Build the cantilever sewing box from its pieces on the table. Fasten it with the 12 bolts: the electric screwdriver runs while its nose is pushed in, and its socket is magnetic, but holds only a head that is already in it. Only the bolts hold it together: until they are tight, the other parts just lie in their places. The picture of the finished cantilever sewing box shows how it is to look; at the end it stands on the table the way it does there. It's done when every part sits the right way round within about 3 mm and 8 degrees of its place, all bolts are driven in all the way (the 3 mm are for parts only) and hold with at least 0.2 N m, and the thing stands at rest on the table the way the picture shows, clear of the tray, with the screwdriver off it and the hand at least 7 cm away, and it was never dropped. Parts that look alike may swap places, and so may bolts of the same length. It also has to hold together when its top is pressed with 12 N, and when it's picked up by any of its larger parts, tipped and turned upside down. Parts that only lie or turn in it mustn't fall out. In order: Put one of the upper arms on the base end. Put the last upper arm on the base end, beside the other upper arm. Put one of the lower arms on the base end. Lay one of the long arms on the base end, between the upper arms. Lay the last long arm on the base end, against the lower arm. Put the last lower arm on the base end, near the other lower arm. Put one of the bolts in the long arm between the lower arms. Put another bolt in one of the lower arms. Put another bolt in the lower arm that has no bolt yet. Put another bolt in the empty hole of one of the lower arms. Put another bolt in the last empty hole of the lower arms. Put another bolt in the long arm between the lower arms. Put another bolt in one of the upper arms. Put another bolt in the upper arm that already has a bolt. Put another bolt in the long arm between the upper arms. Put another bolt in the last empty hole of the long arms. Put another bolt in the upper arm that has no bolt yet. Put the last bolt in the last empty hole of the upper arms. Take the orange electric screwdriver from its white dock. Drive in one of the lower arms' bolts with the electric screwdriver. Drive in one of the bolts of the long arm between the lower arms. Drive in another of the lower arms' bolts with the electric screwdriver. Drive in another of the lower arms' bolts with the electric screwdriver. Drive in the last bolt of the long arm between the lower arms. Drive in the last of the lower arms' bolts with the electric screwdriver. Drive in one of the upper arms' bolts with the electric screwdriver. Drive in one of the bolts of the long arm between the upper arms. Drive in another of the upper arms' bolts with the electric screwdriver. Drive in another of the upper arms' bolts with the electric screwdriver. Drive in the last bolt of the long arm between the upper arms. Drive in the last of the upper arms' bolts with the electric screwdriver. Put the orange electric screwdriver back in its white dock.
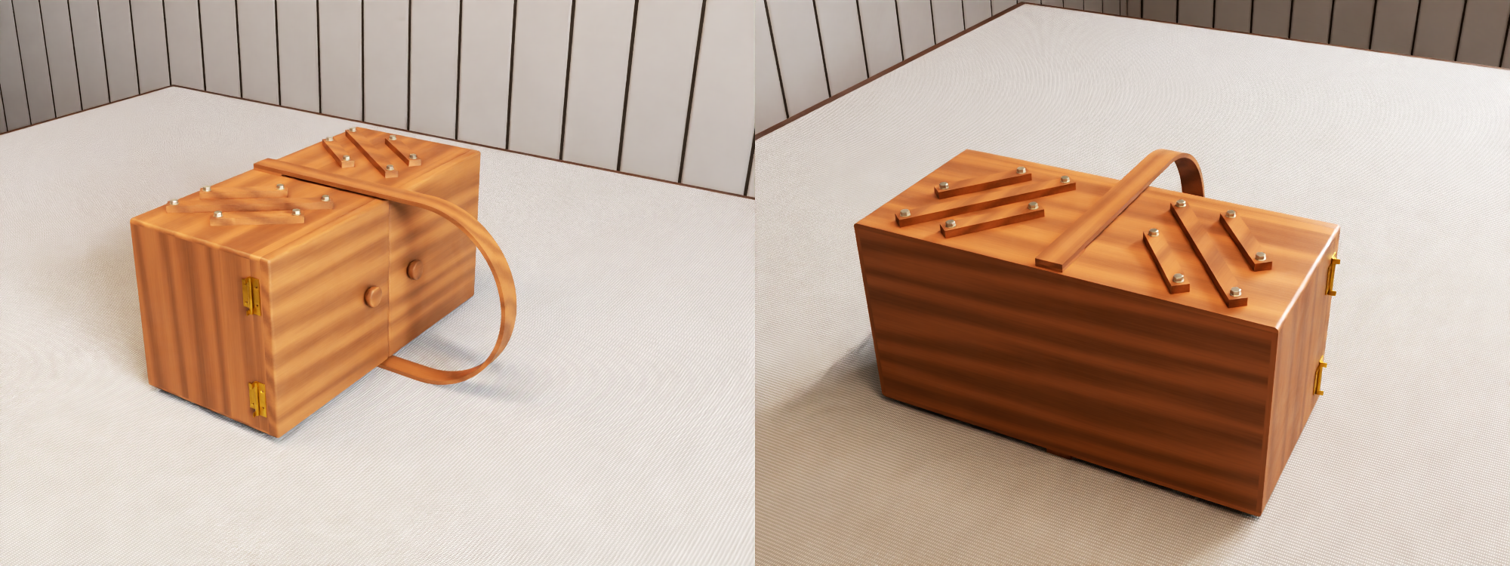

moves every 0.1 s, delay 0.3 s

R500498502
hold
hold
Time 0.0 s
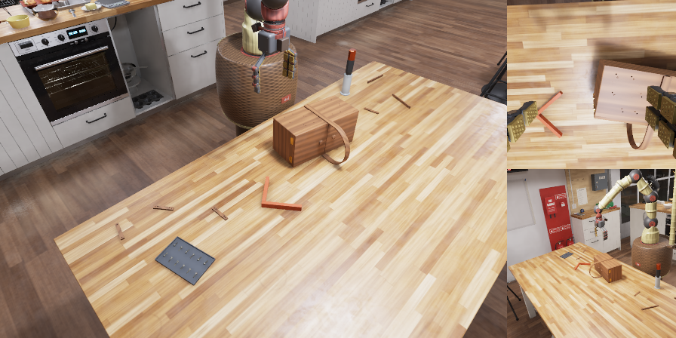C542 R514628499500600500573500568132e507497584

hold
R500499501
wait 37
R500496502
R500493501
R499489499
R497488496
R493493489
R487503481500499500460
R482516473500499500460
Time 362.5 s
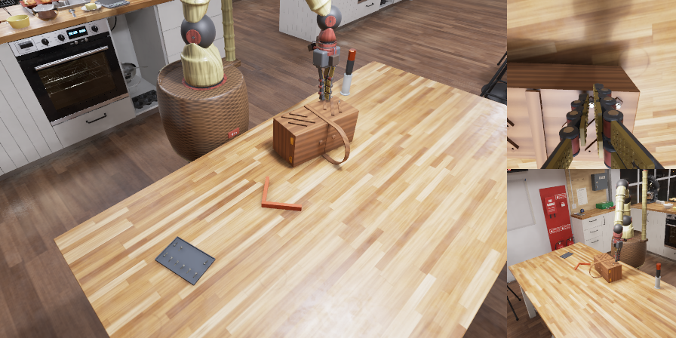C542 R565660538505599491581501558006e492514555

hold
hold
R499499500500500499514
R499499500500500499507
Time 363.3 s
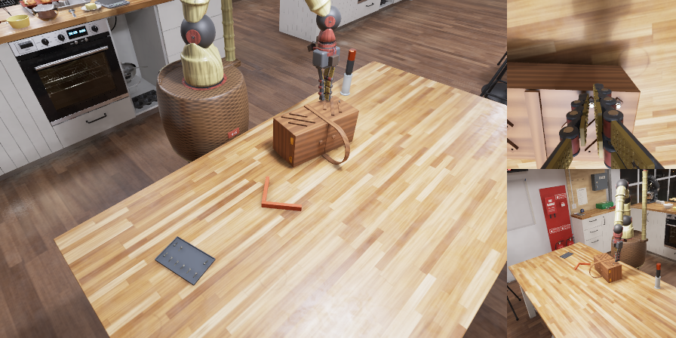C542 R565660537505599491581501558006e492514555

hold
hold
hold
hold
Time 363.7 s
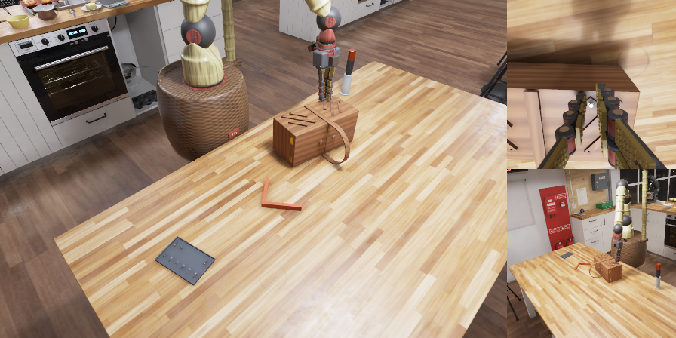C542 R565660537505599491581501558013e492514555

hold
hold
hold
hold
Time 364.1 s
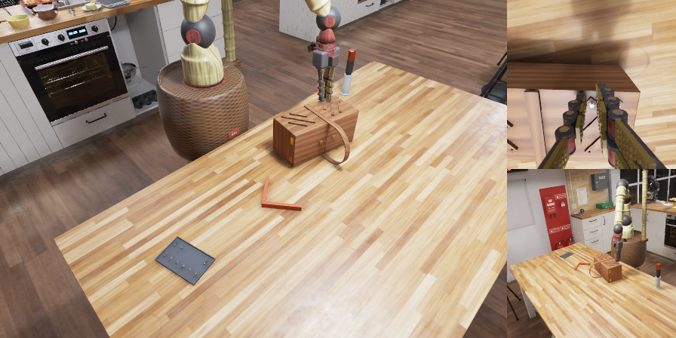C542 R565660537505599491581501558013e492514555

hold
hold
hold
hold
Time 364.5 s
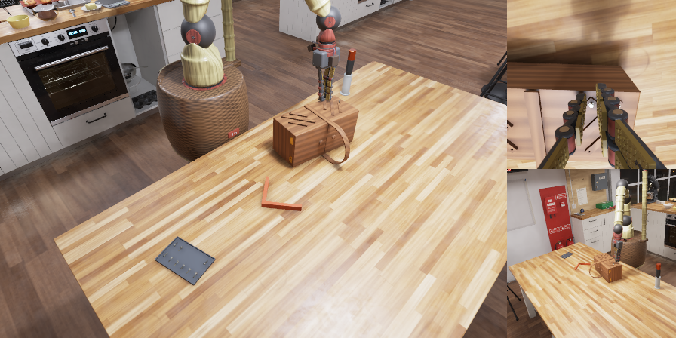C542 R565660537505599491581501558013e492514555

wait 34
R498495501
R497491500
R495486498500499500500
R491484493501497501500
R484485484501494501500
R476488474500491501504
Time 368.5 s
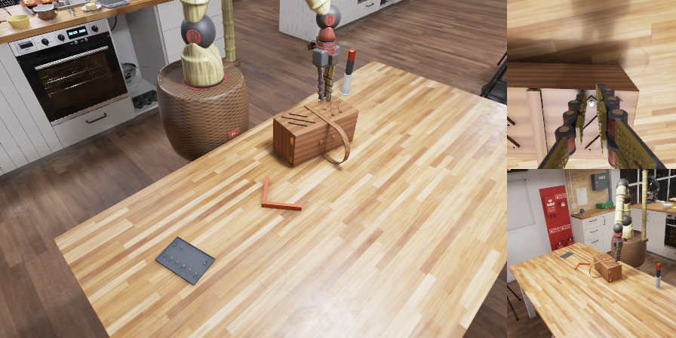C542 R565658537505599491581501558013e491513555

R469492464500487501500
R465495458500485502500
R461497455500484502500
R459498456499483502497
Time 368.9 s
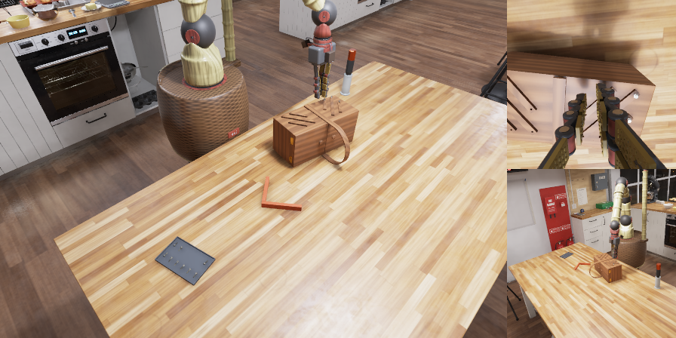C542 R558653530505600492575501566013e485510554

R458499457499483503500
R460499456499483503500
R462501455499484502500
R463503455499484502500
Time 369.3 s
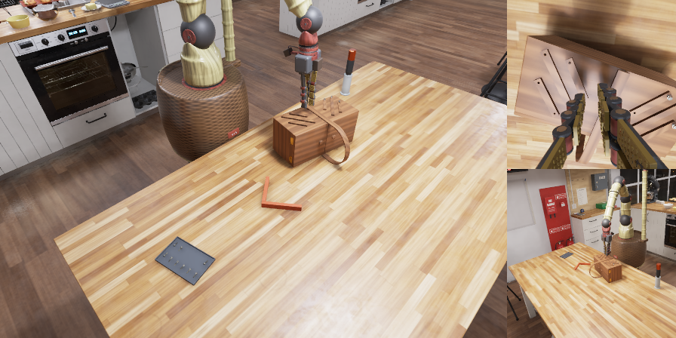C542 R543653512505600494558502581017e477508549

R461505455499484502500
R461508455499484502500
R462511456499484502500
R462513457499484502500
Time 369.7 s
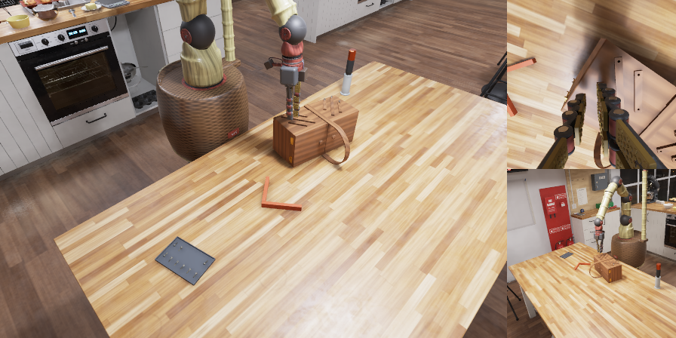C542 R528654494504600496538502593015e472507543

R461515458499484502500
R459517459499484502500
R460516459499484502500
R461514458499484502500
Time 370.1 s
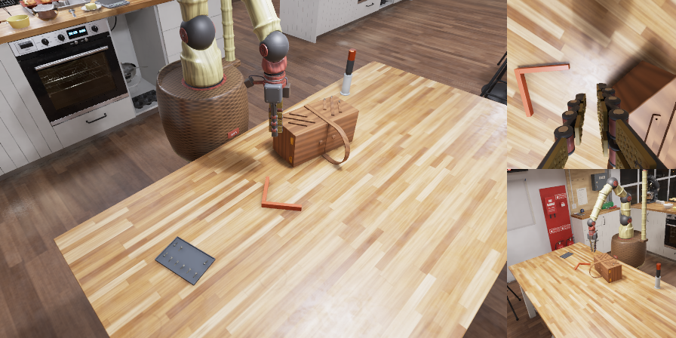C542 R513659476504600498516502599015e470509533

R462513457499484502500
R462514457499484502500
R462515458499484501500
R462516458499484501500
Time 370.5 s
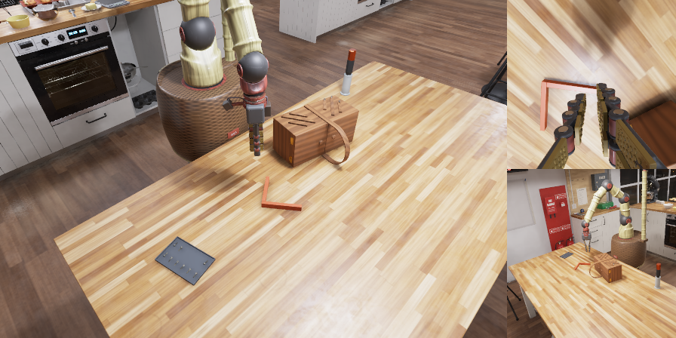C542 R498665460503600499494501600015e468514521

R463516459499484501500
R464515459499484502500
R465514459499484502500
R465514458499484501500
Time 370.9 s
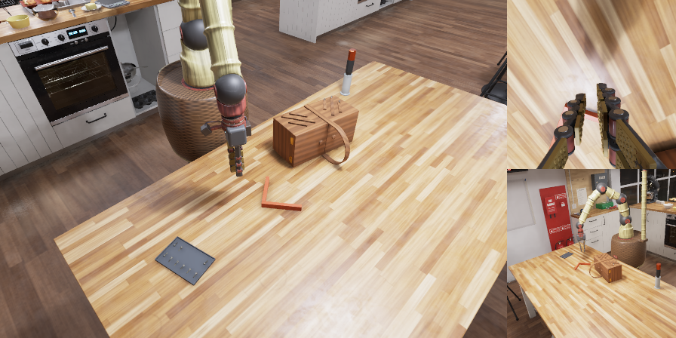C542 R483672442503600500472501596015e463520508

R463514457499484501500
R462514458499484501500
R464514458499483501500
R465513458499483501500
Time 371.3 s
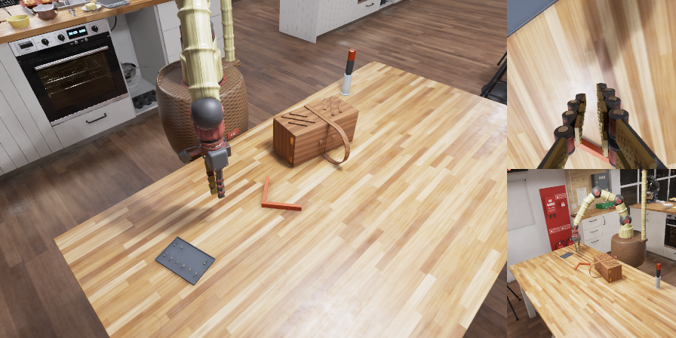C542 R469678425502600501451501587015e458528495

R465513458499484501500
R466512460499485501500
R470514466499487501500
R476516473499489501500
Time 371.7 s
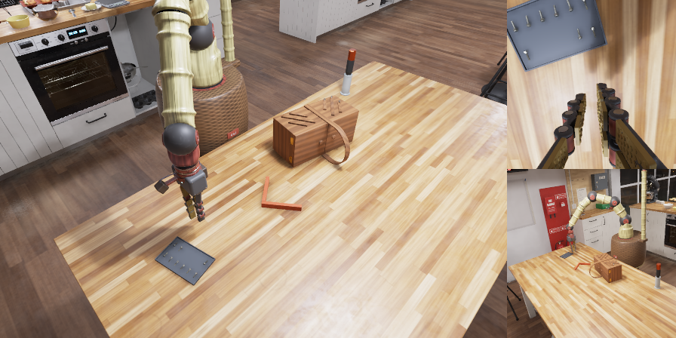C542 R453685406502600502430500572015e449541480

R484517482499492501500
R491514489
R497510496498498500500
R500506500
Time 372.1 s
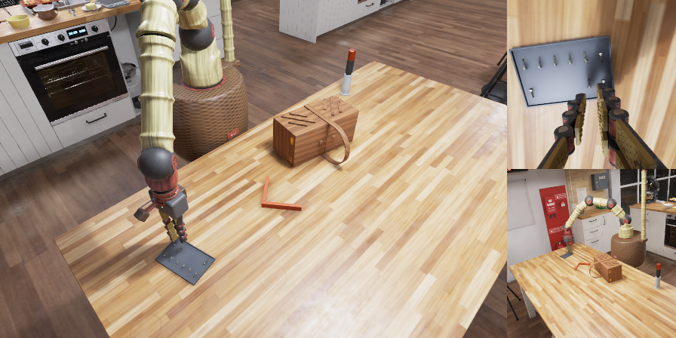C542 R443691395501600502420500560015e444549473

R501503502
hold
hold
hold
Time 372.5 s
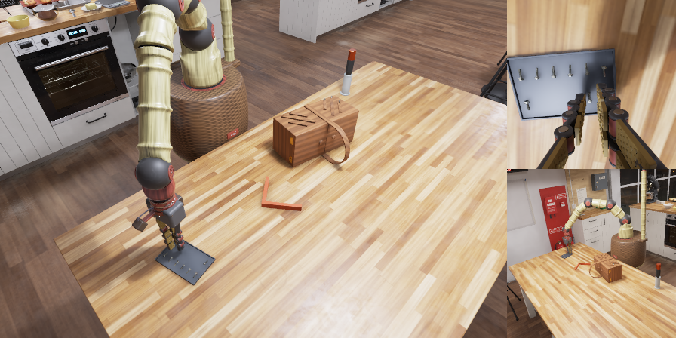C542 R442695393501600501419501558015e443554470

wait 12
R500498501500500500496
hold
hold
R502500501500500500506
R504502501
R503504501
R501504501
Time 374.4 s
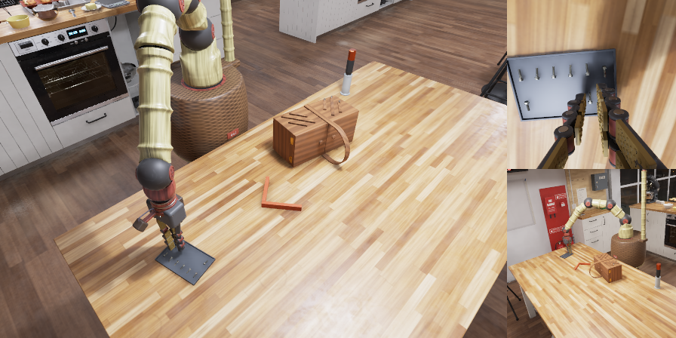C542 R442695392501600501419501558015e443555470

R499503501
R500501501
R500500501
R500500501
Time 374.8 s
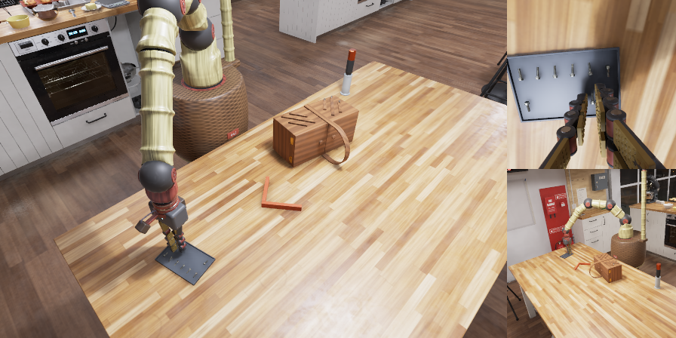C542 R443697392501600501419500558011e443556469

R500501501
R500501501
hold
R500499502500500500495
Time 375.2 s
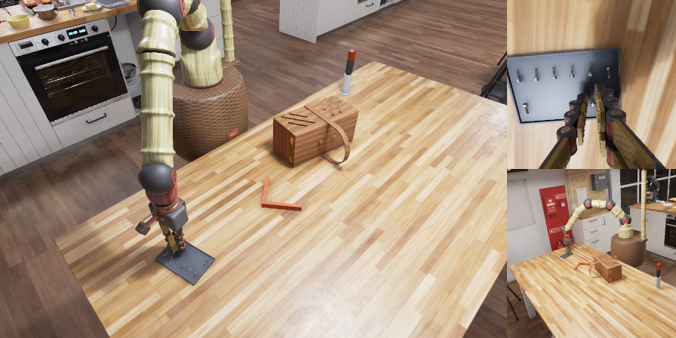C542 R443698392501600501419500558011e443557469

R501499502500500500495
R501499502500500500495
hold
R500499501
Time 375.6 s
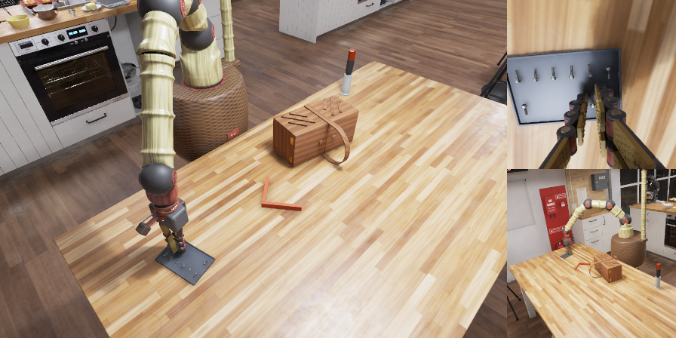C542 R443699392501600501419500558011e443557469

hold
hold
hold
hold
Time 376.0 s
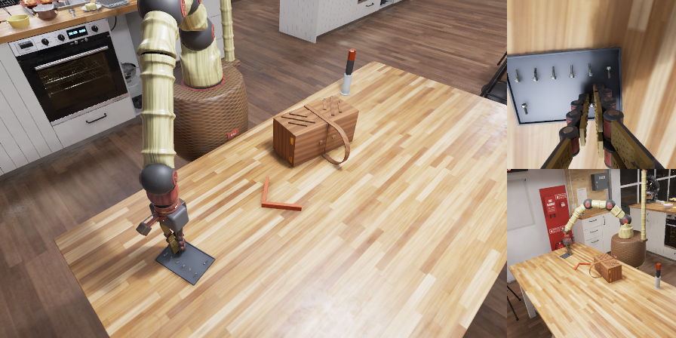C542 R443699392501600501419500558006e444557469

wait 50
R500496502
R500493502
R502488504500503500500
R506484507500506500500
R513483514500514500500
R521485521500522500500
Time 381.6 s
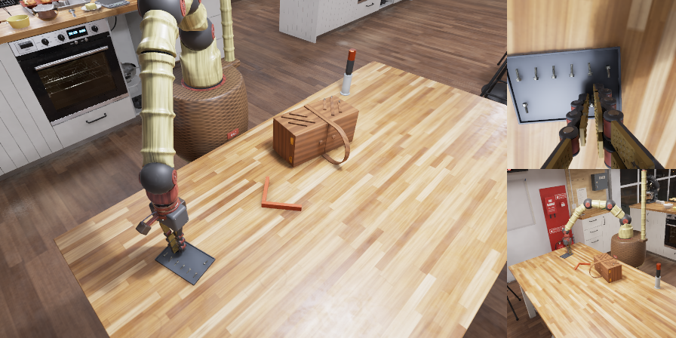C542 R443697393501600501420500559006e444556469

R528489529500531500500
R532491534500537500500
R534493536500541500500
R536495538501543500500
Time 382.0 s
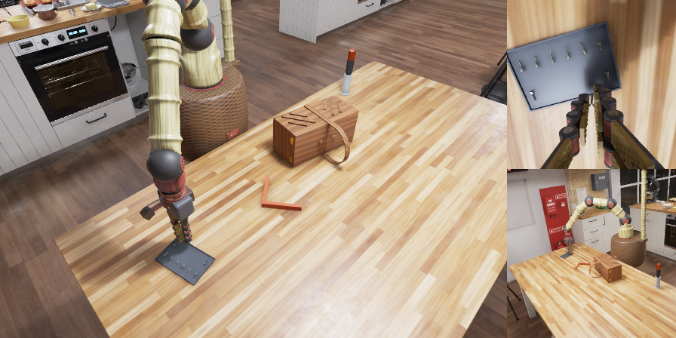C542 R449693398501600501435500576006e446550473

R537496538501543500500
R538496538501543500500
R538497538500542499500
R539497538500542499500
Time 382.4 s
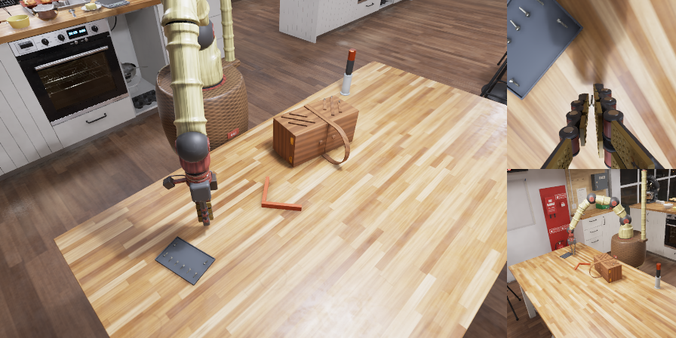C542 R463691413500600500486500599006e454542480

R540497537500542499500
R540495536501543499500
R538495537501543499500
R537494537501543499500
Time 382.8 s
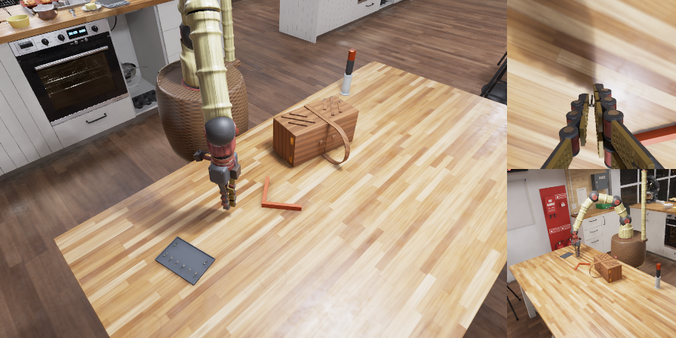C542 R478690428500600499544501590006e462537488

R537496539501542499500
R538497538501542499500
R535500535501539500500
R530503528500533500500
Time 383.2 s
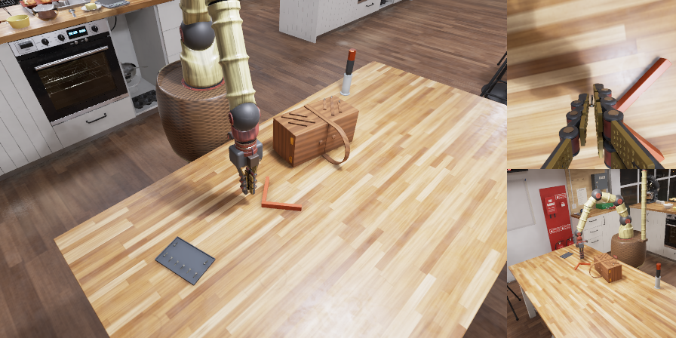C542 R493688442499600499587501549006e471533496

R521508520500524499500
R512512513501515499500
R504511507501508499500
R501508502
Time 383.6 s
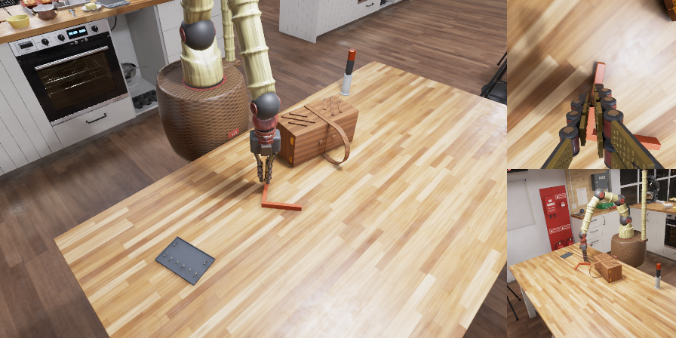C542 R507690456498600499600502498006e481531503

R499504500
R499502500
hold
hold
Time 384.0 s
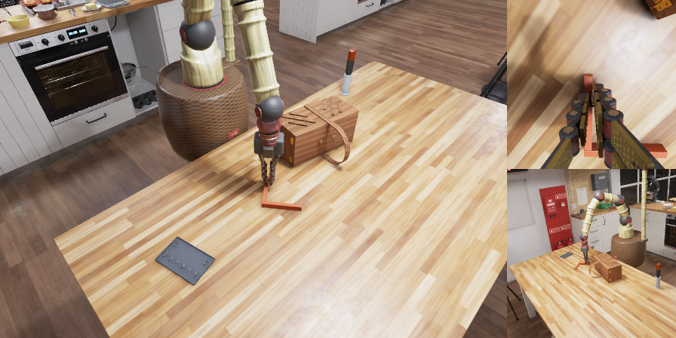C542 R509694458499600500600501491006e482534502

R499499501
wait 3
R499497500
hold
R498498500
R498500500
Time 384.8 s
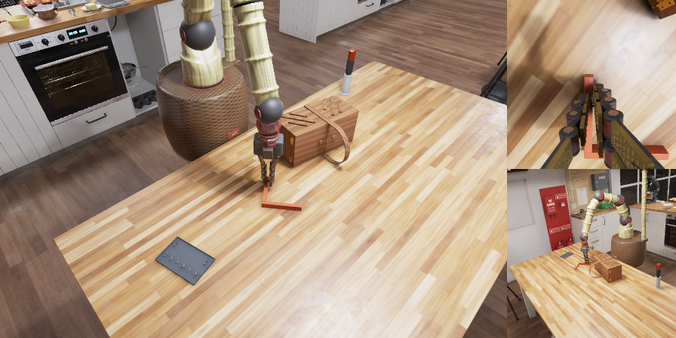C542 R508695458499600500600501491006e483534502

hold
hold
R500499501
hold
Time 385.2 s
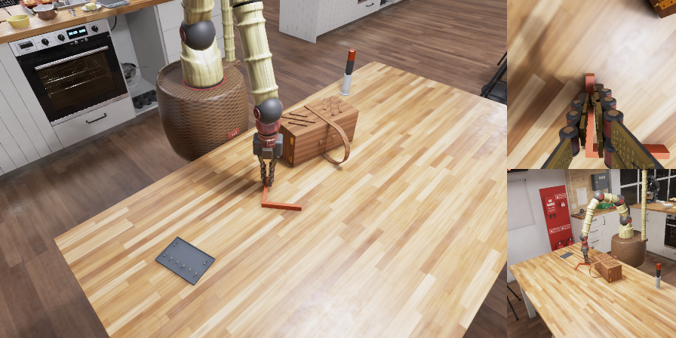C542 R508695458499600500600501491006e482534501

hold
R499498501500500500504
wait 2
R500498500502502500500
R500498500505503499500
R500497499510503498500
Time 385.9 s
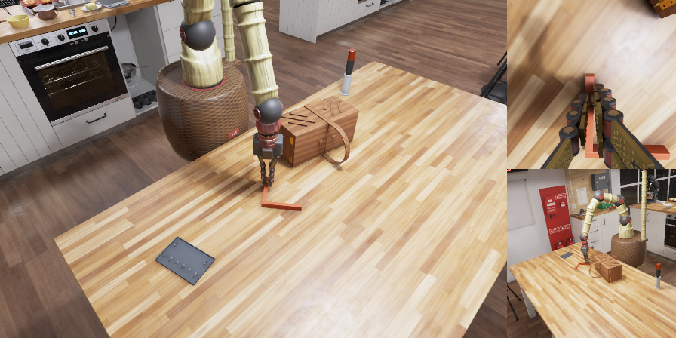C542 R508695458499600500600501491006e482534501

R500497499515503498500
R500497498518502498500
R500498498519501497500
R499498498520501497500
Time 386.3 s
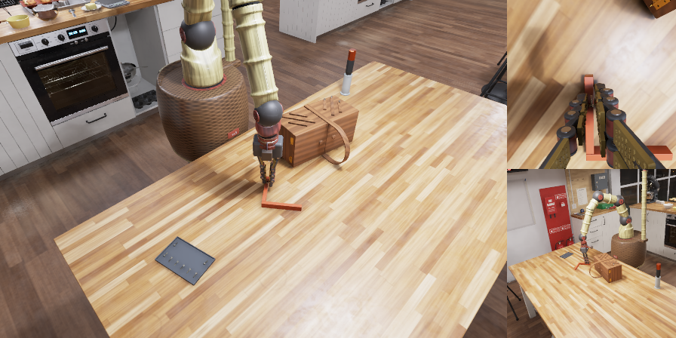C542 R508694458500600507599501488011e482535499

R498498498520500497500
R498499498520500496500
R498499498519500496500
R498499498519500497500
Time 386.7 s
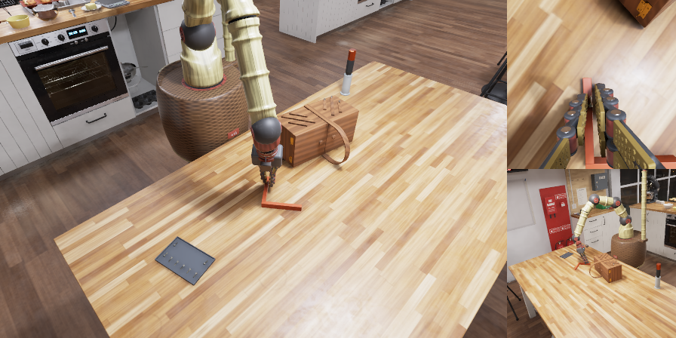C542 R508694457504595532599501486011e480543489

R498500499519500497500
R499501499520500497500
R499501499520500497500
R499501500520500497500
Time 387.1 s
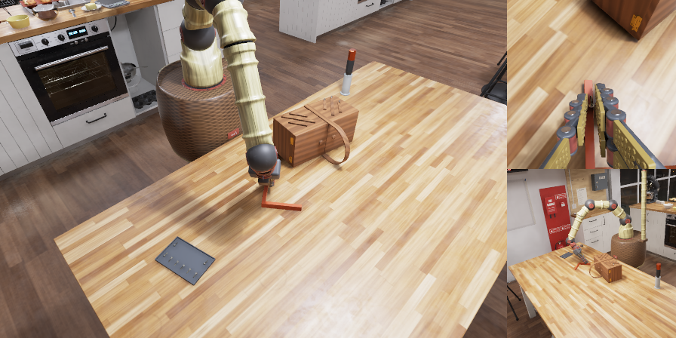C542 R508694455507582556599501486011e479555477

R499501500519500497500
R499501500519500498500
R499501500519500498500
R500502501519500497500
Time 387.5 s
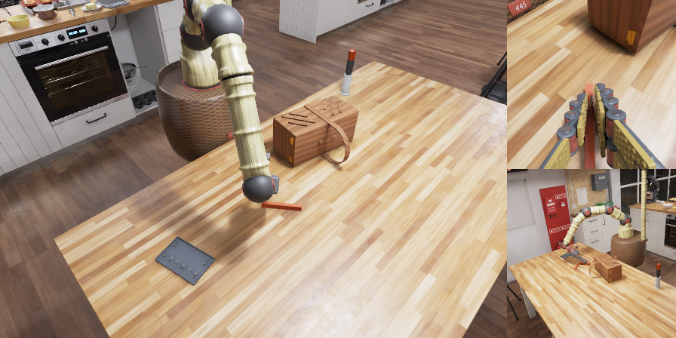C542 R508694454510563577599500486011e478572467

R500502501517500497500
R499502500513501498500
R499500500509501499500
hold
